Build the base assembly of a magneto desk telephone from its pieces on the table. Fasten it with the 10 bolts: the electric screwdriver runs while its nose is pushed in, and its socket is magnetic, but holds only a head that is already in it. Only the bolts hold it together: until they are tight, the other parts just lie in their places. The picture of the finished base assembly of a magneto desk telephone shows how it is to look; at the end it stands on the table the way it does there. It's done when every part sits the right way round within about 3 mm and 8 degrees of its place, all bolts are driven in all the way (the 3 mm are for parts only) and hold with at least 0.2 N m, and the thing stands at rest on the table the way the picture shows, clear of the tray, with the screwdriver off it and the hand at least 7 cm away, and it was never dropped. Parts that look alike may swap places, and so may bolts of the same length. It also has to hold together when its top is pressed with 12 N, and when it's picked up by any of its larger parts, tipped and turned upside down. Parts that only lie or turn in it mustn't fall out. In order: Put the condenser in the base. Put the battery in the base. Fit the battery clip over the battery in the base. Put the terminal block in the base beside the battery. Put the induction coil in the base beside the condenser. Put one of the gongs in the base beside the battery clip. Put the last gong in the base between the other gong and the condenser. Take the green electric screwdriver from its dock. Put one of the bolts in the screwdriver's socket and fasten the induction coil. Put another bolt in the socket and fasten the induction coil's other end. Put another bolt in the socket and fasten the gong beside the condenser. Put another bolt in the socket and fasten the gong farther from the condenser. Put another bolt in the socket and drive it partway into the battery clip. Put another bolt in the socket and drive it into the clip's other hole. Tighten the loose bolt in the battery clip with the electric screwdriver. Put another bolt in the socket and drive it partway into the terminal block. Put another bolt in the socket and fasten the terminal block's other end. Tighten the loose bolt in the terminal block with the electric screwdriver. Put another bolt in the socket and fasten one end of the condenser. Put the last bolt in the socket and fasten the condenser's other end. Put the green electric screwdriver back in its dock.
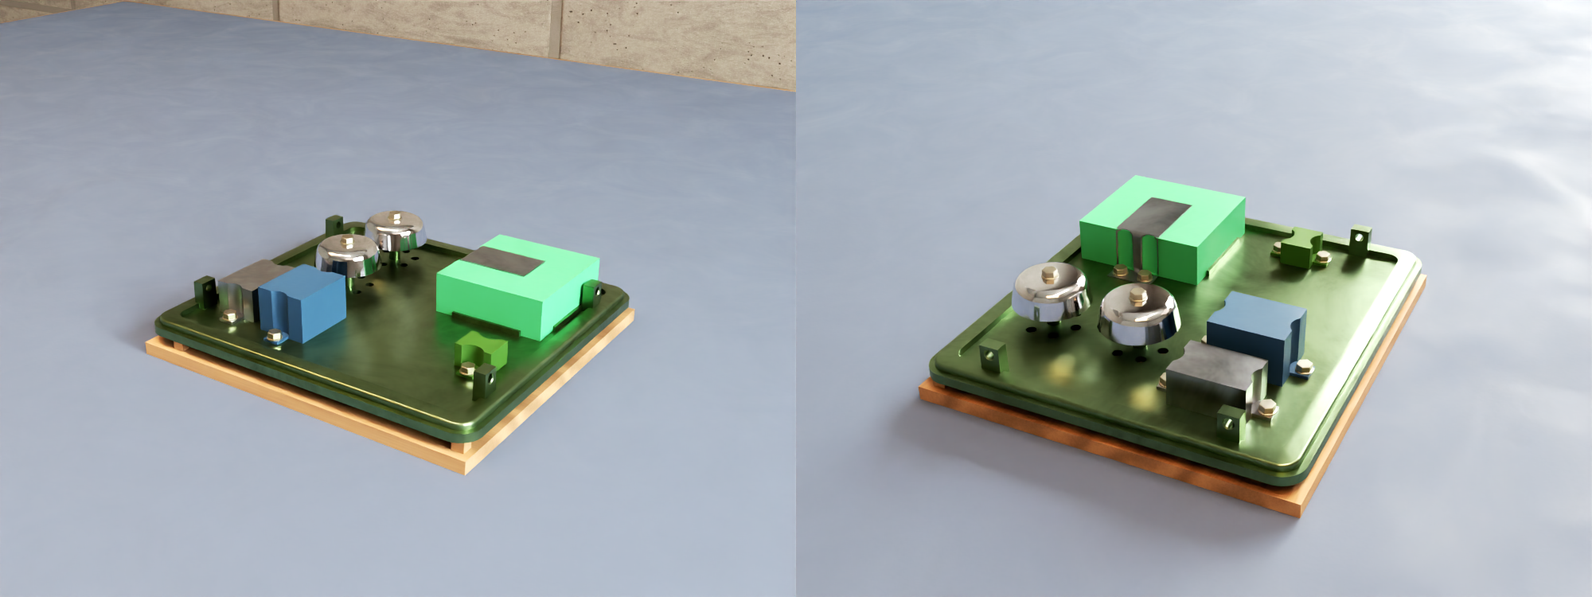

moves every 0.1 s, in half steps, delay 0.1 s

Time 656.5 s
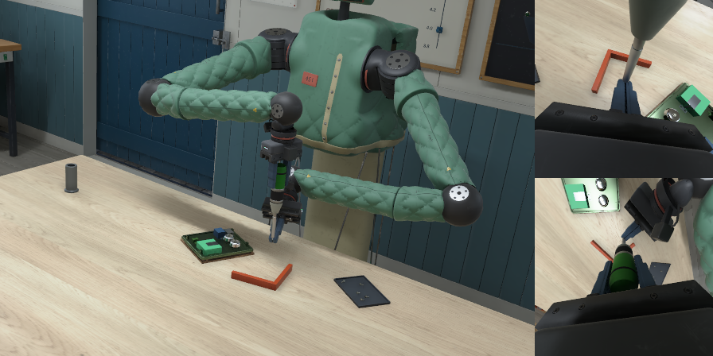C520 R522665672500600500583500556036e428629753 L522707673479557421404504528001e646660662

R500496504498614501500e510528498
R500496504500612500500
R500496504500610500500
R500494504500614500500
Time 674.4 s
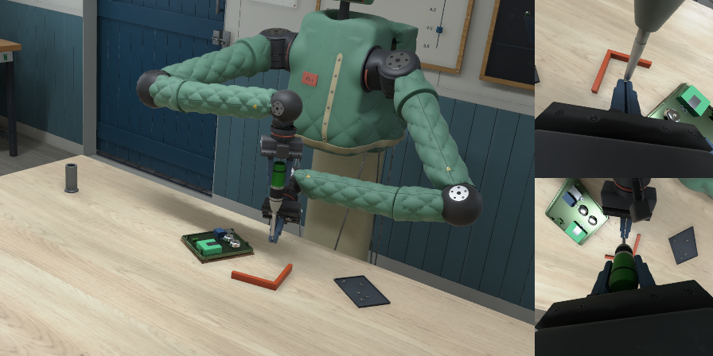C520 R522663672500600499600500506036e426622753 L522707673479557420404504528002e646660662

L499498503
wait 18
R501494504
R502494506
hold
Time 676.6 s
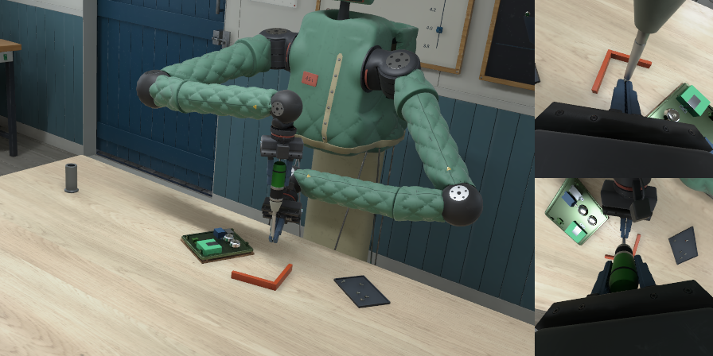C520 R522663672500600499600500506036e426622753 L522707673479557420404504528002e646660662

R501494504
hold
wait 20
R500500504
R500504504500490500500
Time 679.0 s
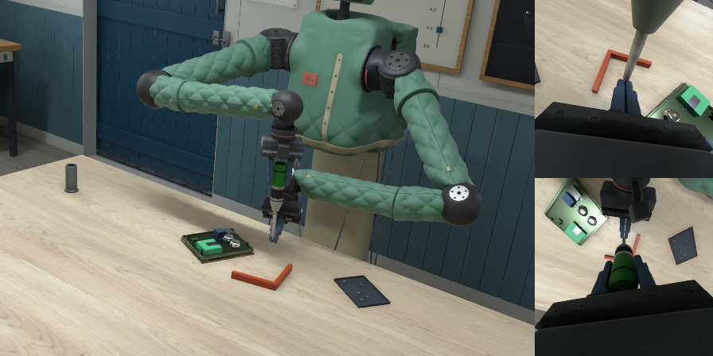C520 R523663672500600499600500506036e426622753 L522707673479557420404504528002e646660662

R500502504500452500500
R501498504500412500500
R501496504500392500500e500484496
R501496504500388500500
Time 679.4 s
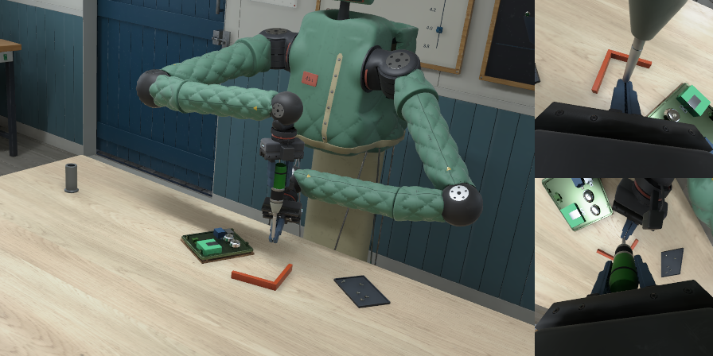C520 R523664672500600499589500546036e426621753 L522707673479557420404504528002e646660662

R500494504500388500500
R500494504500386500500
R499496503502386499500e502486495
R499496503502386499500
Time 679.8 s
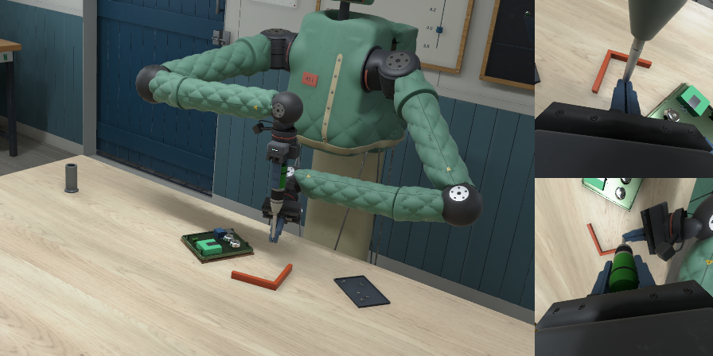C520 R523664673500600499529501596036e425618753 L522707673479557420404504528001e646660662

R499496503500388500500
R500494504500388500500
R500494504500388500500e502488495
R499494503500398500500 Le497498499
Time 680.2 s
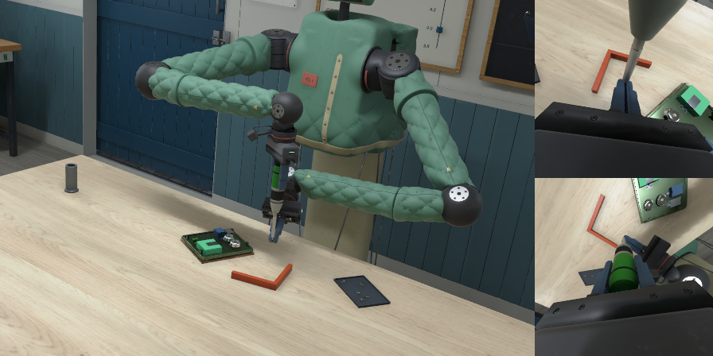C520 R522664673500600500452500587036e425615752 L522707673479557420404504528002e646660662

R499496503500436500500
R499494503
R500498504501496502500
hold
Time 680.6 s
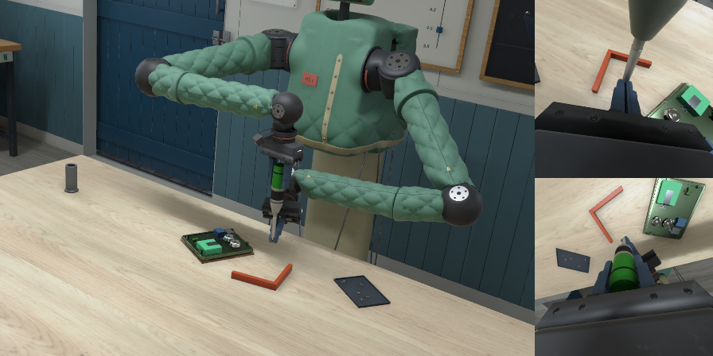C520 R522664673500600500422500563036e425612752 L522707673479557420404504528002e646660662

hold
hold
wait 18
R501496504500510500500
R499496503500550500500
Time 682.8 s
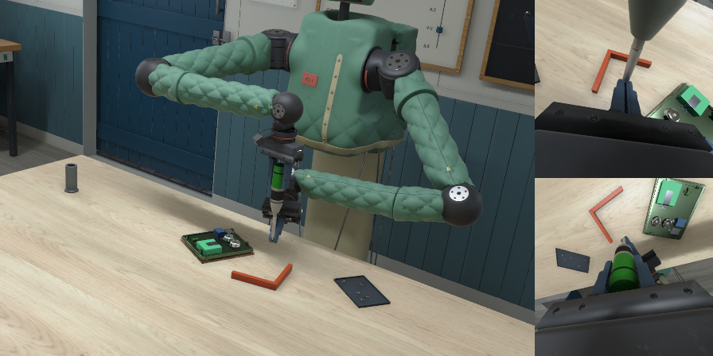C520 R522664672500600501422500563036e425612752 L522707673479557420404504528002e646660662

R499496503500588500500
R499496503500608500500
R500496504501610502500
R500494504501614502500e506516498
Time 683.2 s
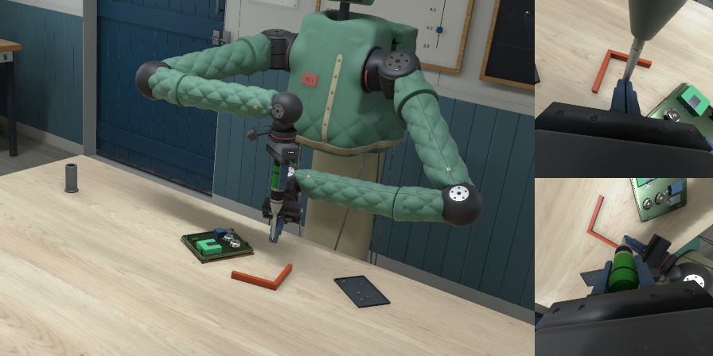C520 R522664672501600500473500596036e425615752 L522707673479557420404504528001e646660662

R500494504500602500500
R500494504500566500500
hold
hold
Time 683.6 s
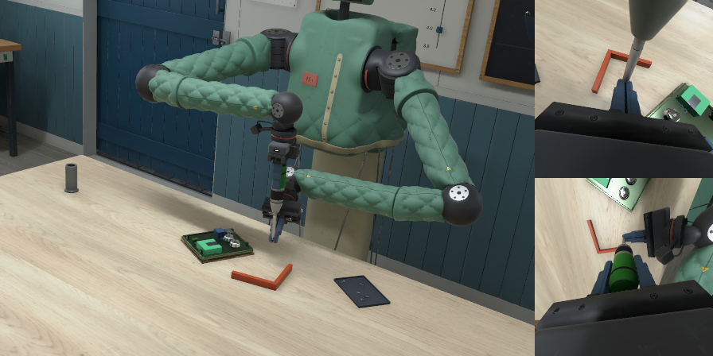C520 R523664673501600500531500595036e425617753 L522707673479557420404504528002e646660662

hold
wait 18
R499496503
R500496500500514500500
R499496503501554502500e505506496
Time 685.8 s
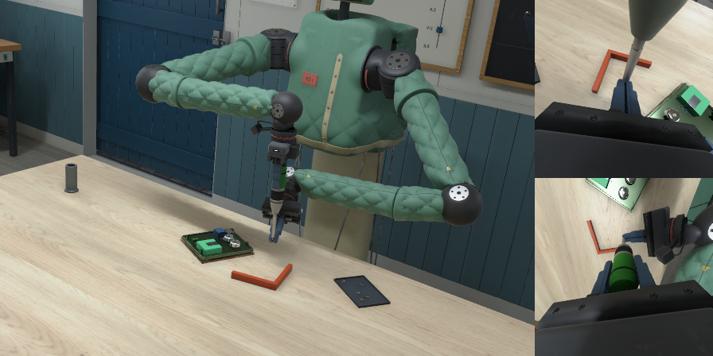C520 R523664672501600500531500595036e425617753 L522707673479557420404504528002e646660662

R500494504501590502500
R500494504500610500500
R499494503500612500500e506520498
R499496503500612500500
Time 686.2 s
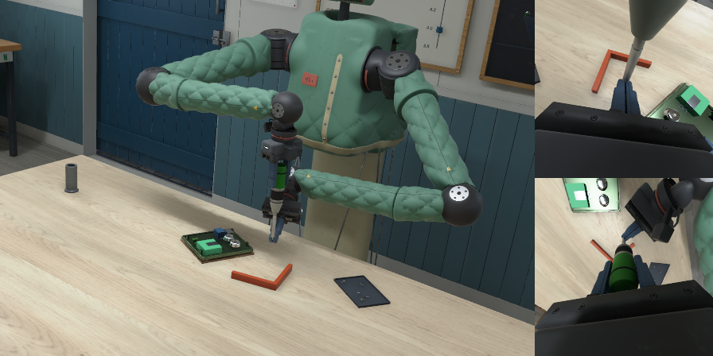C520 R523664672500600499582500557036e425620753 L522707673479557420404504528001e646660662

R501494502500598500500
R501494504500562500500
hold
hold
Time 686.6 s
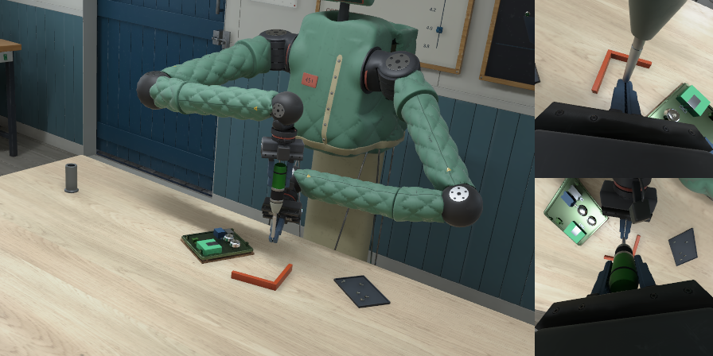C520 R523664672500600499600500506036e426623752 L522707673479557420404504528002e646660662

hold
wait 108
L499498503500500500515
L499498503500500500509
hold
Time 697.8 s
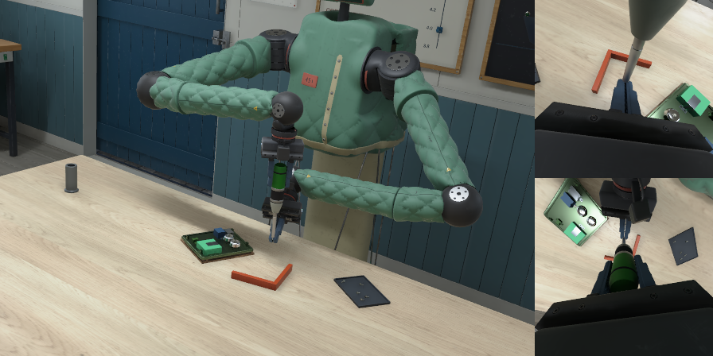C520 R523664672500600499600500506036e426623753 L522707673479557420404504528002e646660662

hold
hold
hold
hold
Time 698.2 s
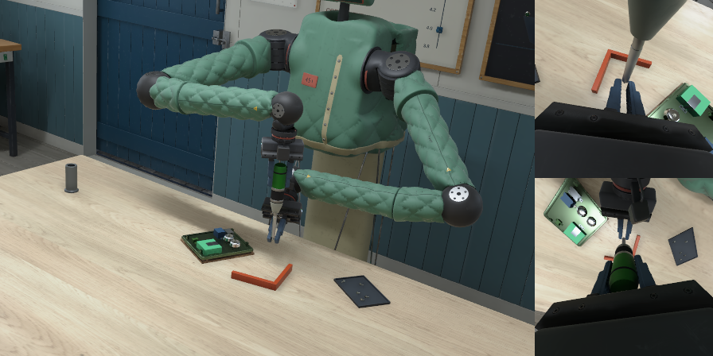C520 R523664672500600499600500506036e426623753 L522707673479557420404504528011e646660662

L503496514
R499494503 L509498529
R495486504 L534504532509504490500
R490478508 L560510521519508477500
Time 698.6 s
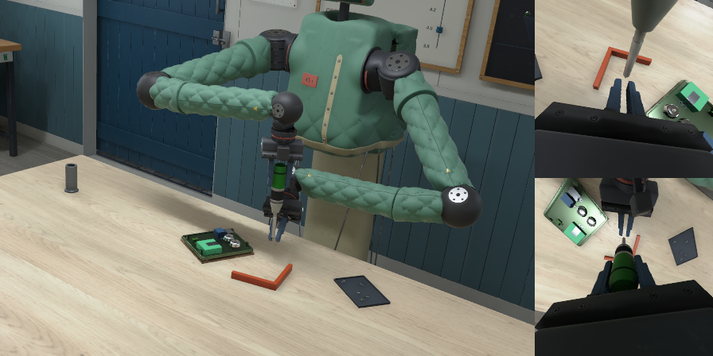C520 R523664672500600499600500506036e426623753 L524707676479557421404504528011e646661662

R465484516e478492522 L584510490530512467500
R435500526 L592512461538518461500
R408514533 L595510442542522459500
R398520535 L591512442545524461503
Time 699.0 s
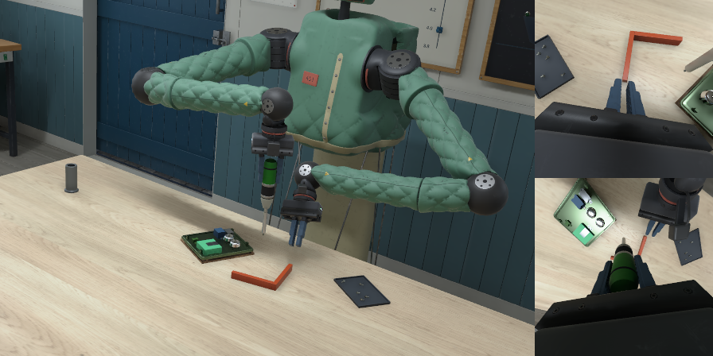C520 R514663675500600499600500506036e421621758 L541710672488577437411519541011e660650662

R396518535 L590508440545524462500
R403516537e448506570 L593510441547526466497
R416518534 L595512440548528470500
R432516525 L593508437549528472500
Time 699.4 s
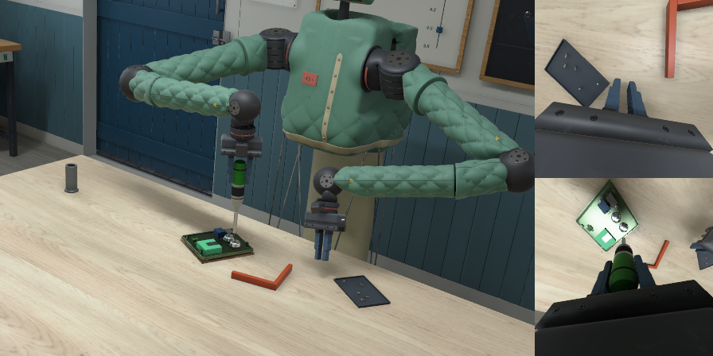C520 R493668682500600499600500506036e409624773 L560713660501594466426523563014e680633664

R458516515 L591508436550528475500
R481518506 L591510438549528478500
R494514502 L582518446545526482500
L563526464536520488500
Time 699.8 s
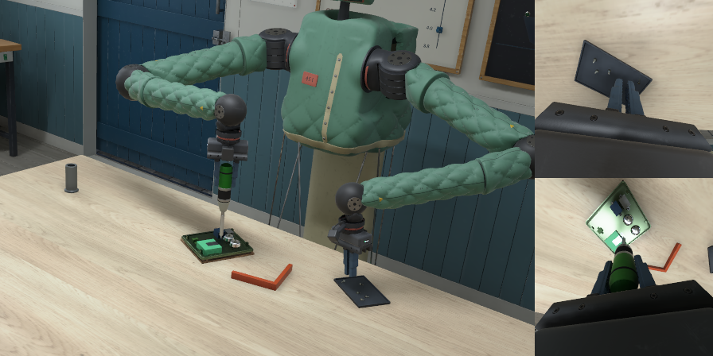C520 R486673684500600499600500506036e404625781 L579715646513599499443509582008e690624668

L535528484520512492500
L514522497507506497500
L501512504
hold
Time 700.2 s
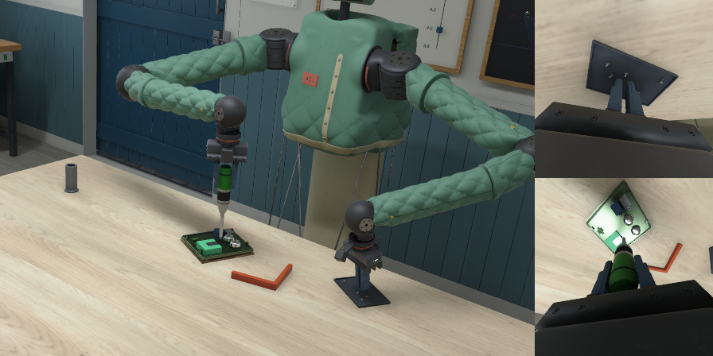C520 R485673684500600499600500506036e404626782 L585721642518598511450500587008e691625668

L499498503
hold
hold
hold
hold
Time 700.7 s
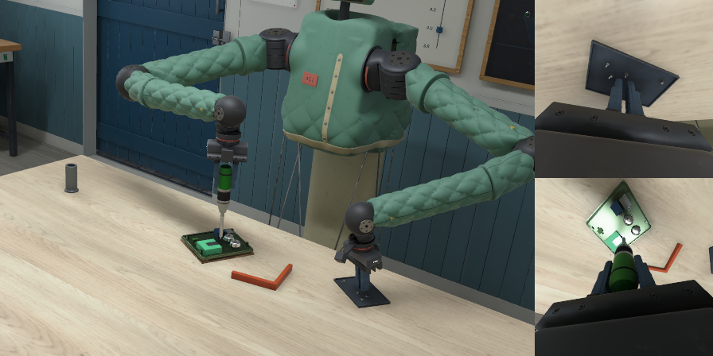C520 R486673684500600499600500506036e404626781 L585722642518598510450500587008e691625669

hold
hold
hold
hold
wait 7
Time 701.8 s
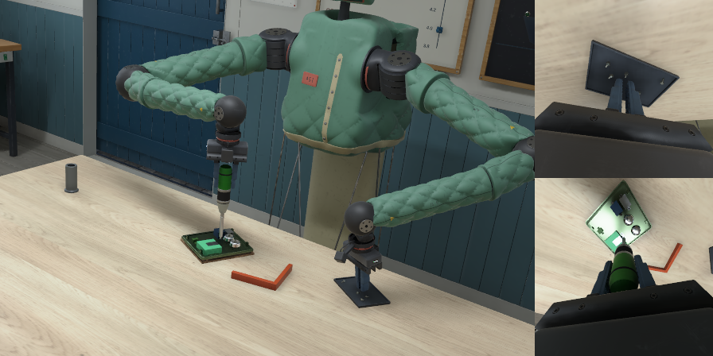C520 R486673684500600499600500506036e404626781 L585722642518598510450500587008e691625668

hold
hold
hold
hold
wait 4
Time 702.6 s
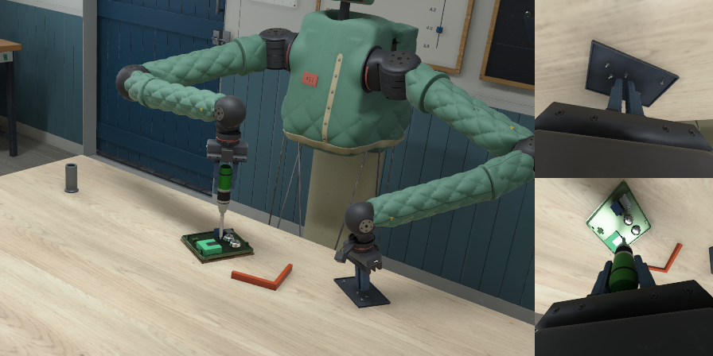C520 R486673684500600499600500506036e404626781 L585722642518598510450500587008e691625669

hold
hold
hold
hold
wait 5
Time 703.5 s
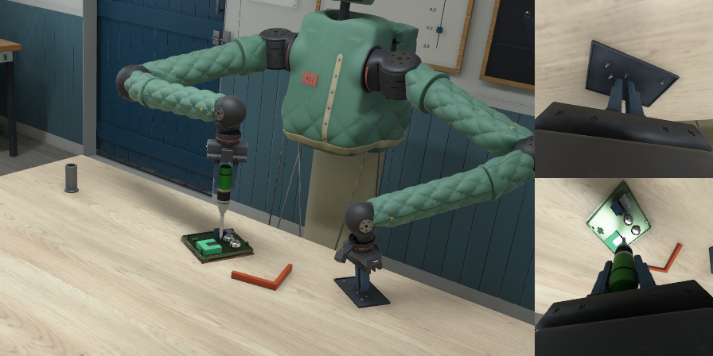C520 R486673684500600499600500506036e404626781 L585722642518598510450500587008e691625668

hold
hold
hold
hold
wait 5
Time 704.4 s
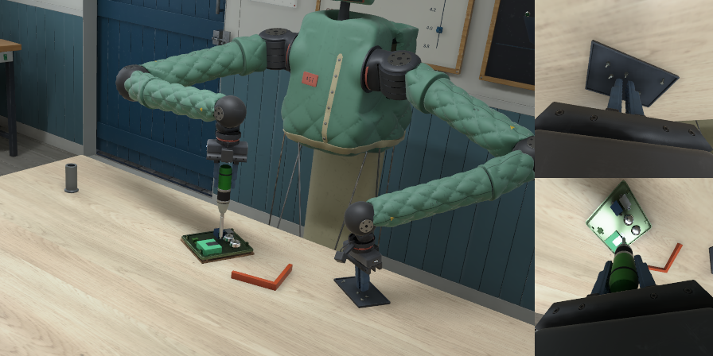C520 R486673684500600499600500506036e404626781 L585722642518598510450500587008e691625669

hold
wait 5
R501500502
R501508502
R501518502
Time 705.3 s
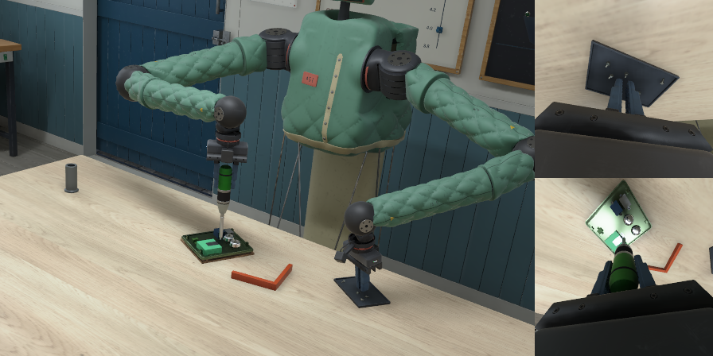C520 R486674684500600499600500506036e404626781 L585722642518598510450500587008e691625669

R500524500
R502520499
R503512501
R501506502
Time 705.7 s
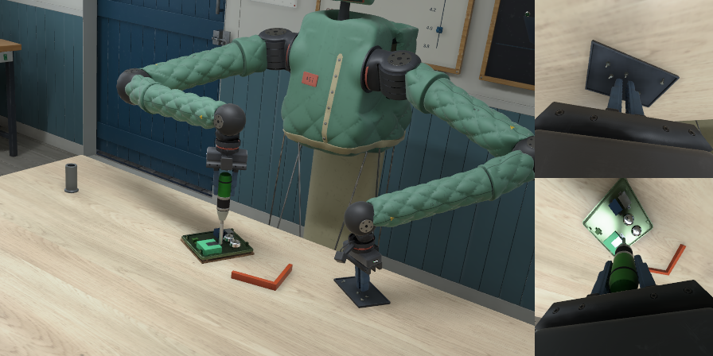C520 R486679684500600499600500506036e405629781 L585722642518598510450500587008e691625668

R499504503
hold
R499496503
hold
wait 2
